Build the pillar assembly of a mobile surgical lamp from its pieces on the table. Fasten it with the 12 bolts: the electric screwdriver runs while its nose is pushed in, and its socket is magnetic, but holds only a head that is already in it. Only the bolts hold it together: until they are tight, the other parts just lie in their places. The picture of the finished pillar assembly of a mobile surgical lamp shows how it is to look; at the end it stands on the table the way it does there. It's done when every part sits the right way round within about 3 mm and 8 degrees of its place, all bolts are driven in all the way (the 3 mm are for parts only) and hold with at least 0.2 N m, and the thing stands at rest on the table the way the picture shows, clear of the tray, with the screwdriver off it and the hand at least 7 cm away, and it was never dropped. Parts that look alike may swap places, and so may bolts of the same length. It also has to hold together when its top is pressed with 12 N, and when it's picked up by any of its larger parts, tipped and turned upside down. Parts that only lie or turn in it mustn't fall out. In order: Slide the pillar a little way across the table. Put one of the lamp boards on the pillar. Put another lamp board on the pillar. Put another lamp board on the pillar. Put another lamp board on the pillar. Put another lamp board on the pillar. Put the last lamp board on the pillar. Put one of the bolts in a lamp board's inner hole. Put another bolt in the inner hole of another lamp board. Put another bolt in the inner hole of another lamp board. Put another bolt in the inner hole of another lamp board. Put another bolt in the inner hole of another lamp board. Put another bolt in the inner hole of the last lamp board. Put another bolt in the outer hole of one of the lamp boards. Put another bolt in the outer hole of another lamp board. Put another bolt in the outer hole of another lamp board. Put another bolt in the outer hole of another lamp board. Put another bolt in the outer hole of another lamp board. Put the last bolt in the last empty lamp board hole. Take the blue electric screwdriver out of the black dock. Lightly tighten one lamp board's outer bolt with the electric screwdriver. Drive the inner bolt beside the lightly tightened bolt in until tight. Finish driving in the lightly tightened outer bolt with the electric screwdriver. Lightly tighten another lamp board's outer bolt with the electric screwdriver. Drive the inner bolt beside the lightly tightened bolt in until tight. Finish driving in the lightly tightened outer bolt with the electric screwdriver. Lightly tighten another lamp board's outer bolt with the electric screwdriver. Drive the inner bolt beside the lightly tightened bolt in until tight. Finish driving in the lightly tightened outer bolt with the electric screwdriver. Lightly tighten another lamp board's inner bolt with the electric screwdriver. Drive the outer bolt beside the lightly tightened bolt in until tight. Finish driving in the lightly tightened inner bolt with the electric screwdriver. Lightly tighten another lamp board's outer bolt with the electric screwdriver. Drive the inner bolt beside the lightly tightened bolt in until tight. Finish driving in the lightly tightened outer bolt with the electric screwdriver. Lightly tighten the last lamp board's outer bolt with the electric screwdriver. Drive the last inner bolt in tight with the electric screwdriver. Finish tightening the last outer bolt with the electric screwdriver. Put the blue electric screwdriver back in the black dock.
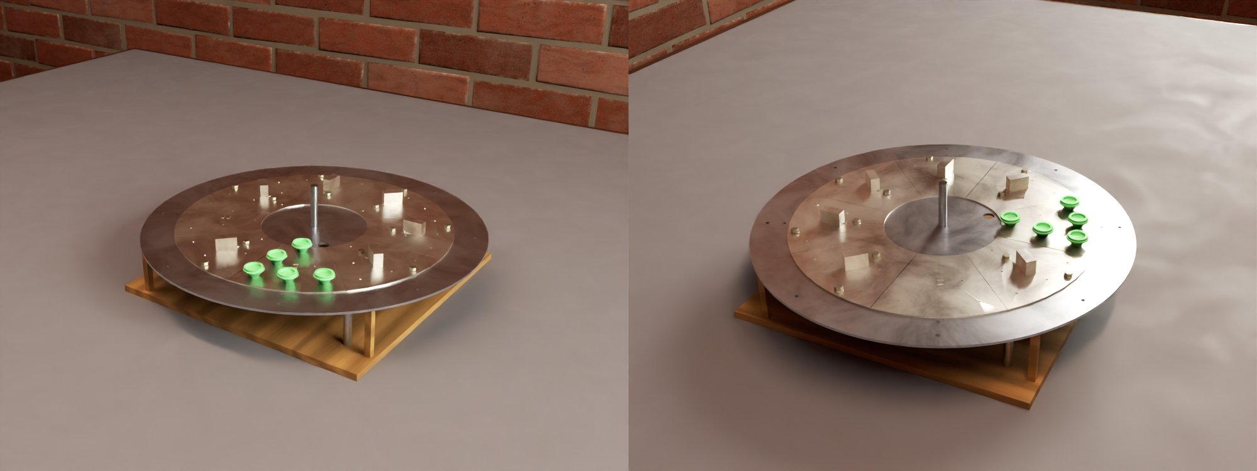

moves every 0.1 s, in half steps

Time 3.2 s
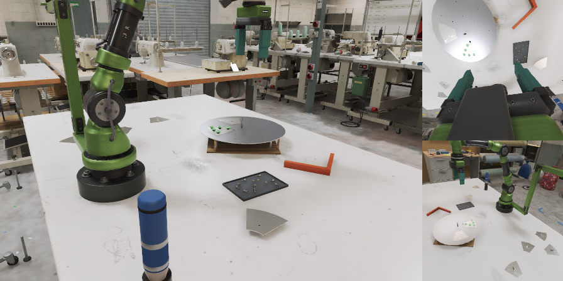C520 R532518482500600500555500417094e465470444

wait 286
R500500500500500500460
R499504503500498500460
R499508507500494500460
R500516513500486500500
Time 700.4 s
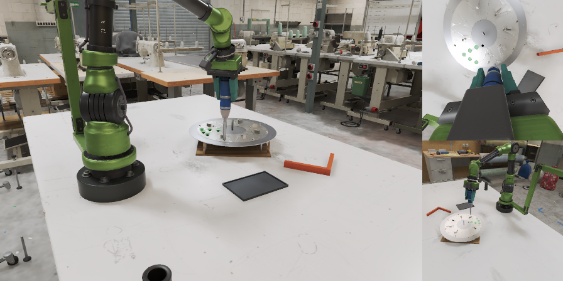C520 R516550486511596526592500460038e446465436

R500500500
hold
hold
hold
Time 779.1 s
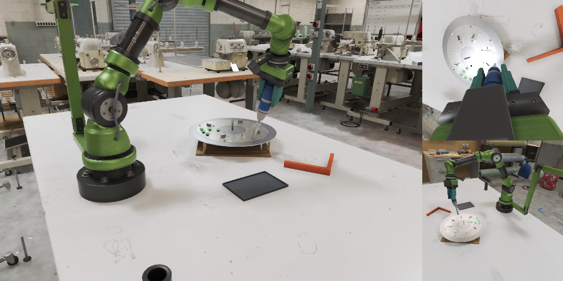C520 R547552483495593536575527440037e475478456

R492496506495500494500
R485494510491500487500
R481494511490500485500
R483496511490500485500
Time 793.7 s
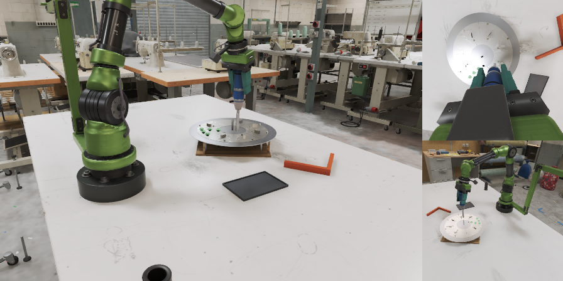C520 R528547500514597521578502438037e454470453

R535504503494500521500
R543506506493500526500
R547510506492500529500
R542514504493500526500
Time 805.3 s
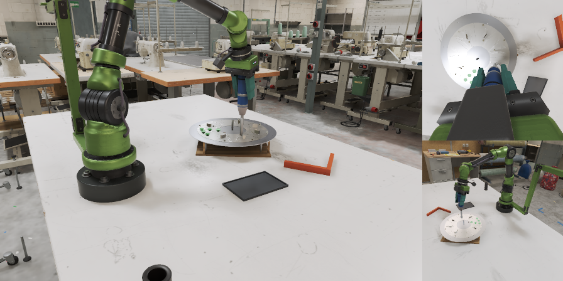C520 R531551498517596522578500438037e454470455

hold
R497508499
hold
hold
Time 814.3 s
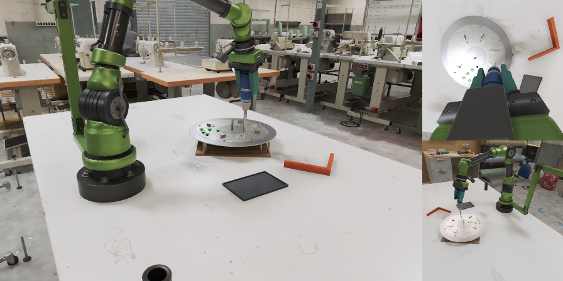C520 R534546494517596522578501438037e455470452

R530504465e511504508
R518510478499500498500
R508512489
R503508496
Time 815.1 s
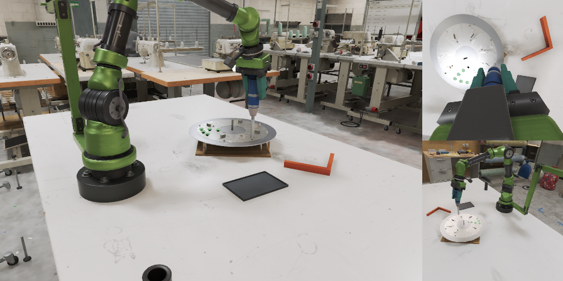C520 R538549488517596521578500438037e457471454

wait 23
R500500500
hold
R500504500
R500504500
R499504498
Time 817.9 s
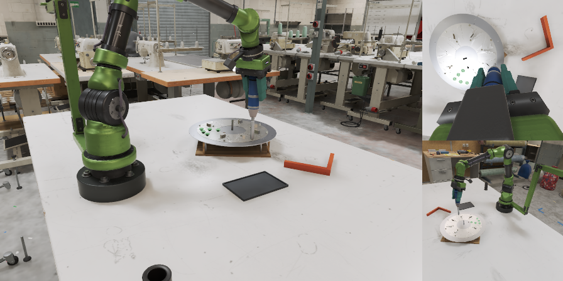C520 R538550488517596521578500438037e458471454

R501504497
R502508499
R500510500
R500510500
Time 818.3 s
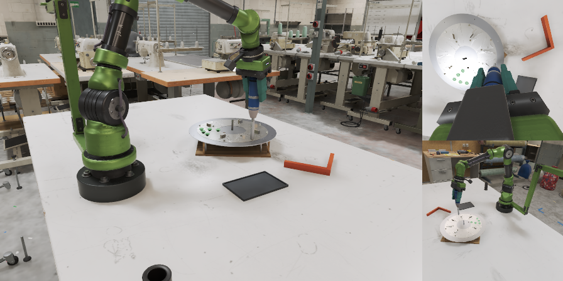C520 R539550488517596522578500438037e458471454

R500512500
hold
R498508501
hold
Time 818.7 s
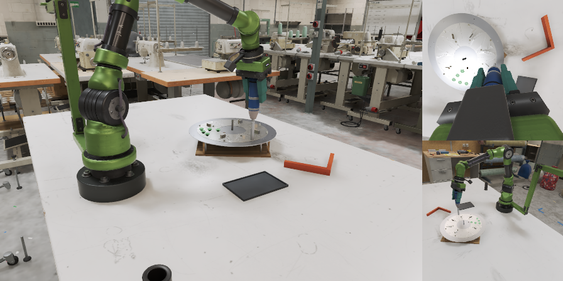C520 R539551488517596522578500438037e458471455

R498510501
hold
R500510500
hold
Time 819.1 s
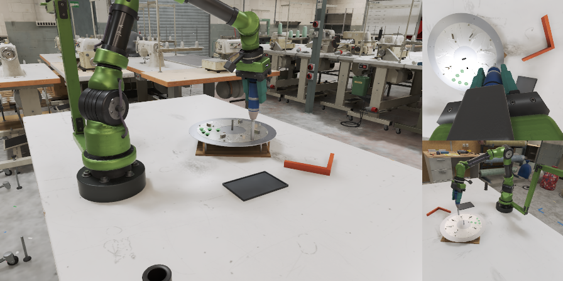C520 R539552488517596521578500438037e458471455

R500510500
hold
hold
hold
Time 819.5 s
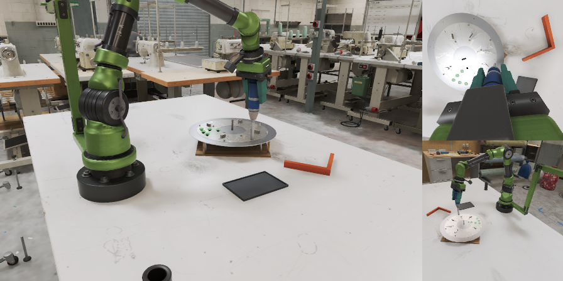C520 R539552488517596522578500438037e458471455

hold
hold
hold
hold
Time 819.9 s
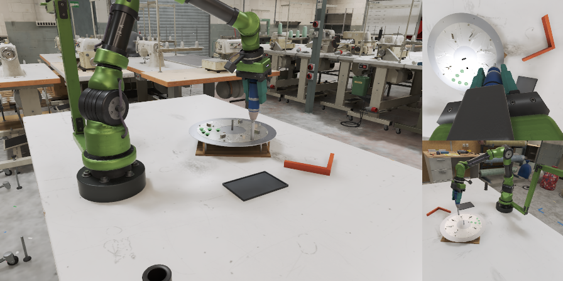C520 R539552488517596522578500438037e458471455

hold
hold
hold
hold
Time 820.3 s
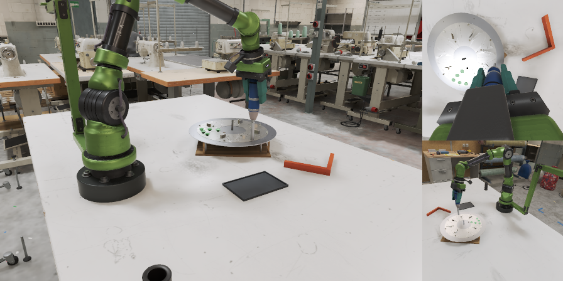C520 R539552488517596522578500438037e458471455

hold
hold
hold
hold
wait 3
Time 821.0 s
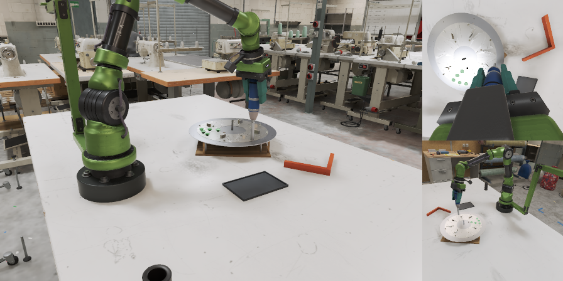C520 R539552488517596522578500438037e458471455

hold
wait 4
R498504501
R498498501
R498496501
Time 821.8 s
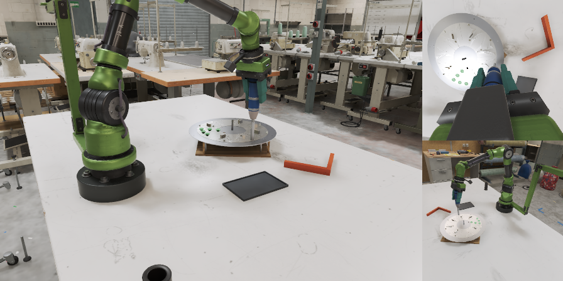C520 R539551488517596521578500438037e458471455

R498496501
R500496500
R500494500
hold
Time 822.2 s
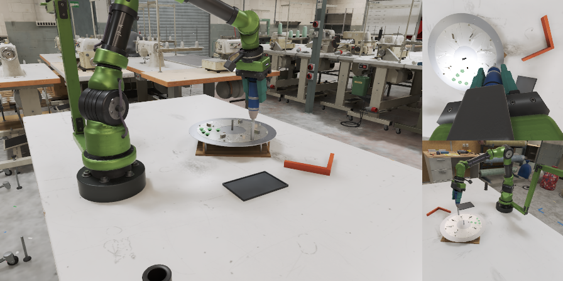C520 R539551488518596521578500438037e458471455

R499492498
hold
R500494500
hold
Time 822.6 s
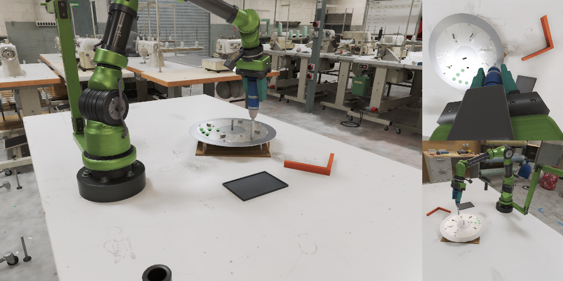C520 R539550488517596521578500438037e458471454

R500498500
hold
hold
R498498501
R500498500
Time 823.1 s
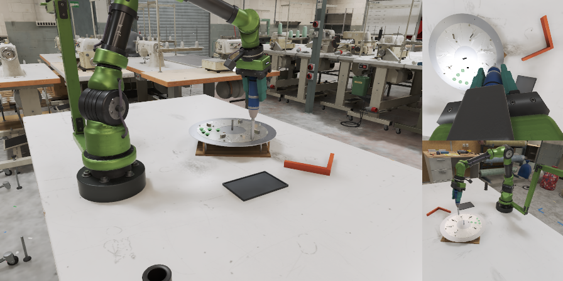C520 R539550488517596521578500438037e458471454

hold
R500496500
R500494500
hold
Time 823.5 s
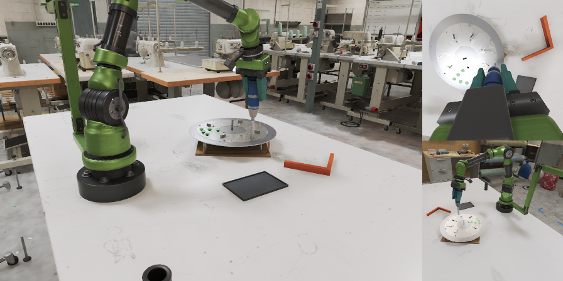C520 R539550488517596521578500438037e458471454

hold
hold
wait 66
R500494500
R501488502
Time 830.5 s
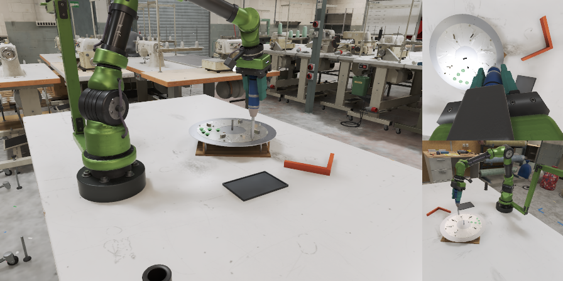C520 R539549488517596521578500438037e458471454

R506484508
R514482515
R528488524
R536494533
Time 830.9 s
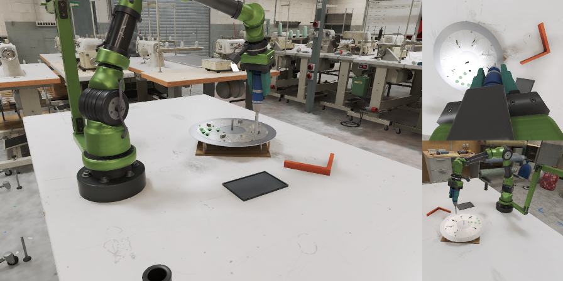C520 R543546493517596521578500438037e460472457

R542498540
R543498541
R540500541
R537500535
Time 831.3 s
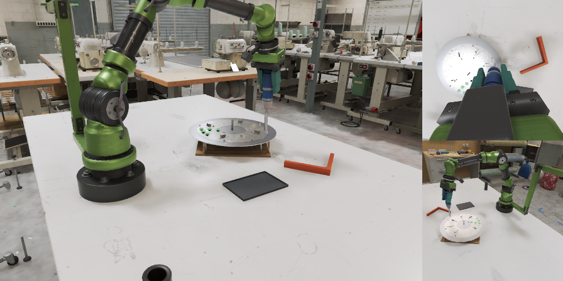C520 R552547501517596521578500438037e468479464

R527502523
R514502511
hold
hold
R500498500
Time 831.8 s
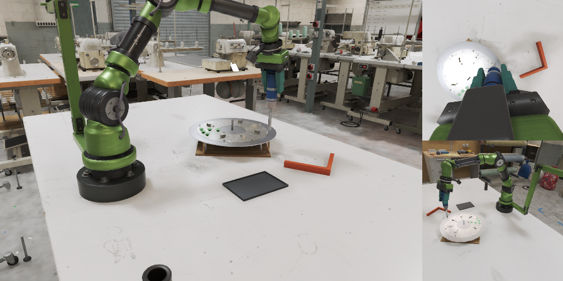C520 R555547504517596521578500438037e471482467

hold
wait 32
R502498499501500502500
R505500497503500505500
R511500495507500510500
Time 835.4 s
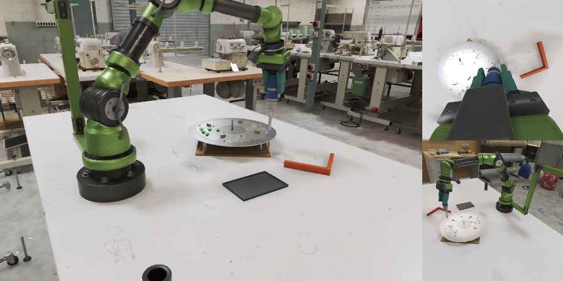C520 R556547503515596523578503438037e473482467

R518502491511500519500
R525502488516500523500
R527506487518500527500
R525512488518500527500
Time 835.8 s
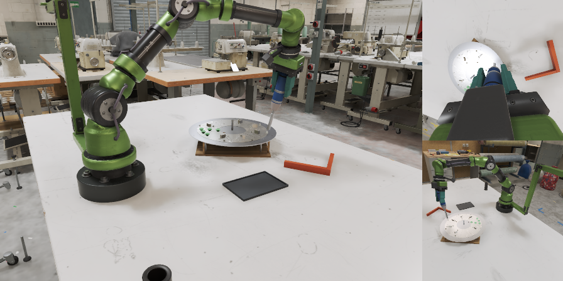C520 R561549501497594534576524439037e485489464

R522514489514500524500
R517512489511500519500
R510508493507500510500
R504506498
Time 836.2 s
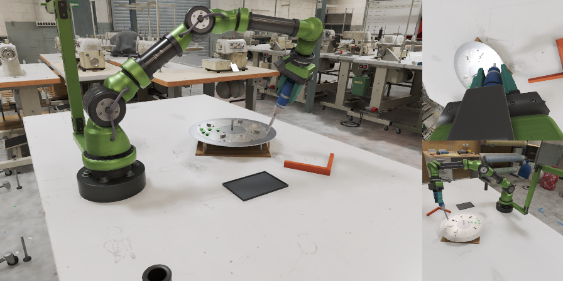C520 R564551499486590541572537442037e495497460

hold
hold
hold
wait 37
R497498499
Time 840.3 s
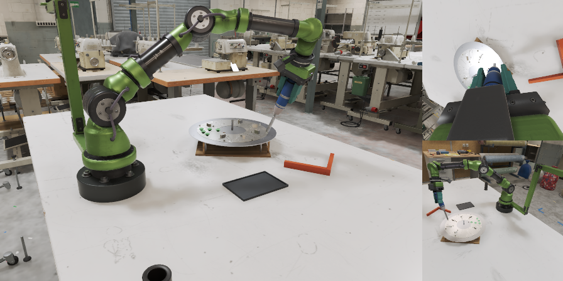C520 R564552499487590541572537442037e495497460

hold
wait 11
R501498502
R503498501
hold
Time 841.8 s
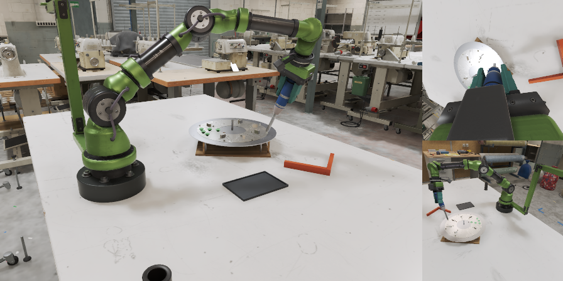C520 R564552500487590541573537442037e495497461

hold
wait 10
R500502500
R500506500
R500506500
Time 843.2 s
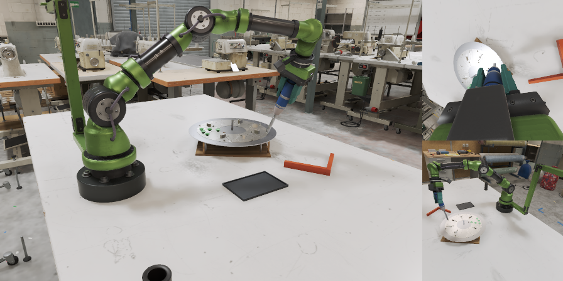C520 R564552500487590541572537442037e495497461

R499504498
hold
hold
hold
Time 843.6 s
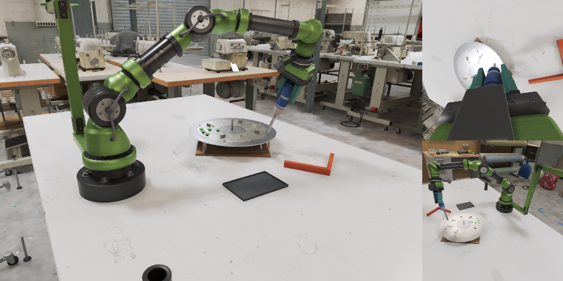C520 R564552499487590541572537442037e495497460

hold
hold
hold
hold
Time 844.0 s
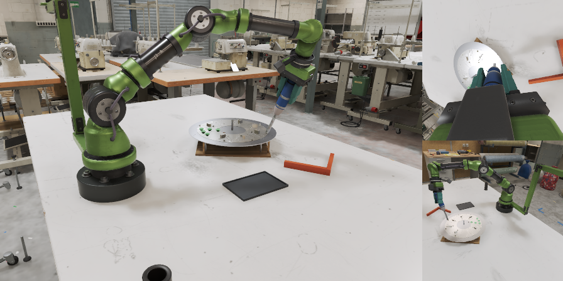C520 R564552499487590541572537442037e495497460

hold
hold
hold
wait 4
R498502501
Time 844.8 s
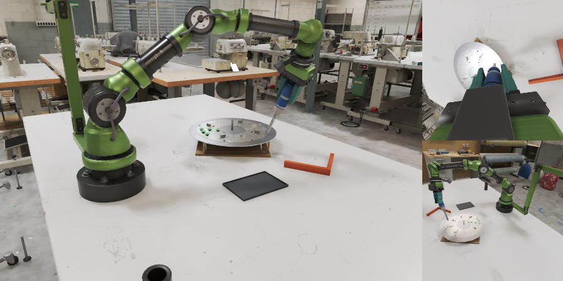C520 R564552499487590541572537442037e495497460

hold
hold
R497502499
R496502500
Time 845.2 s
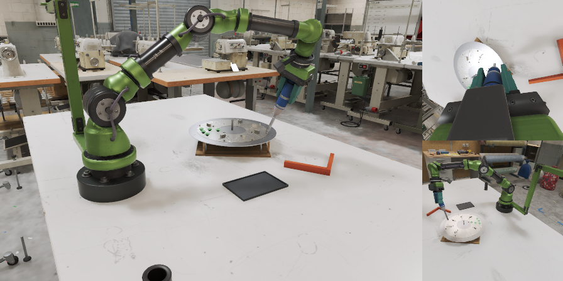C520 R564552499487590541572537442037e495496460

R491498504496500495500
R484494508492500488500e464476522
R479494512490500485500
R478496513488500484500
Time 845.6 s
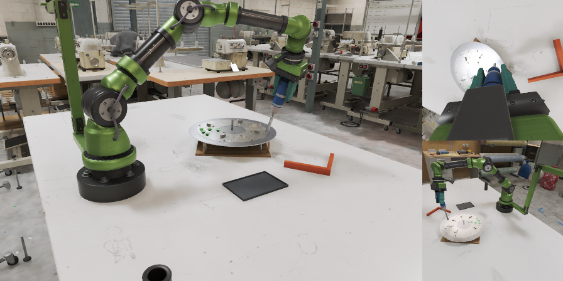C520 R560551501496593536575527440037e488492464

R478496513488500484500
R478496513490500485500
R478494513490500485500
R478494513488498486500
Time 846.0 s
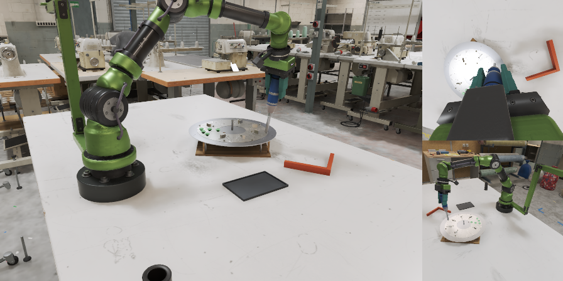C520 R556550504509596528578511438037e478485467

R478496513488498486500
R478496513489500487500
R482496509494500492500
R493498504
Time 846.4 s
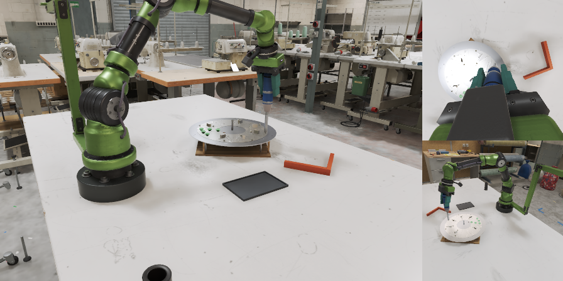C520 R552550506518596522578500438037e469482469

hold
R502498499
R502498499
R504498498
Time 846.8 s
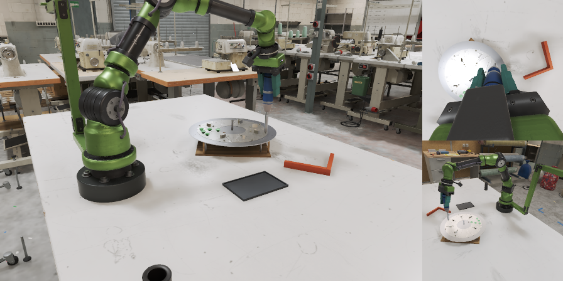C520 R552550506517596522578500438037e470482469

R502498499
R498498501
R498500501
hold
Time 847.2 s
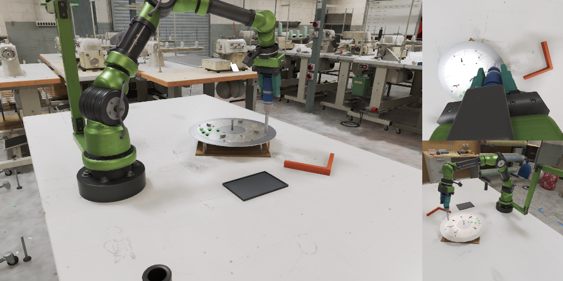C520 R552550506517596522578500438037e470482469

hold
hold
hold
hold
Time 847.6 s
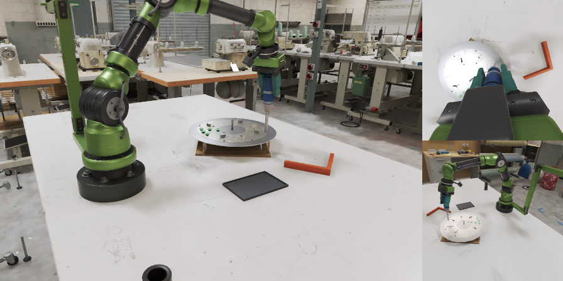C520 R552550506517596522578500438037e470482469

hold
hold
hold
hold
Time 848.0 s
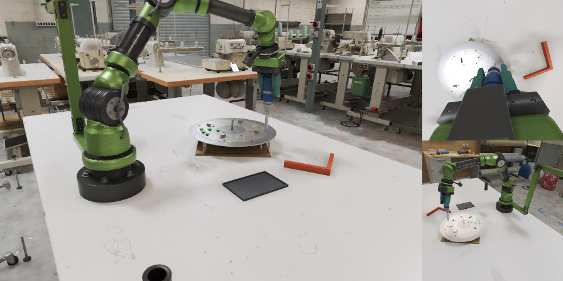C520 R552550506517596522578500438037e470482469

hold
hold
hold
hold
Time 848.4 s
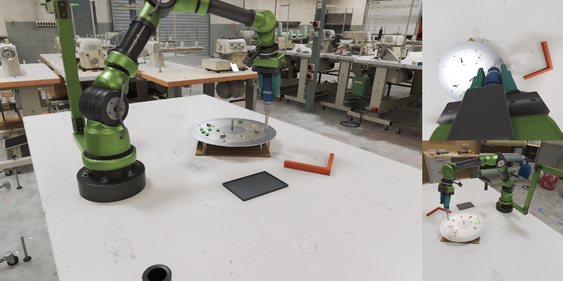C520 R552550506517596522578500438037e470482469

R499498498
hold
R500502500
R500504500498500501500
